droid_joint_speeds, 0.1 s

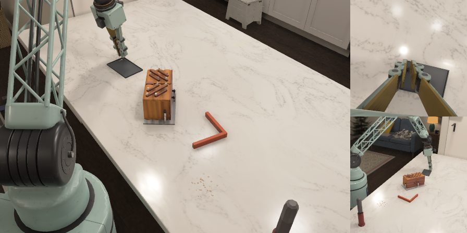R joints -14 43 100 -18 29 -123, 870 168 47, 21 -10 -97, -46 -89 -1, 11. Torso joints 11. Base. Camera -384 -426 822, 73 20 -65, 26 -97 0

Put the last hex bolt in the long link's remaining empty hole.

[0.01, 0.01, 0.02, 0.00, -0.06, -0.08, 0.94, 0.000, 0.000, 0.000, 0.00]
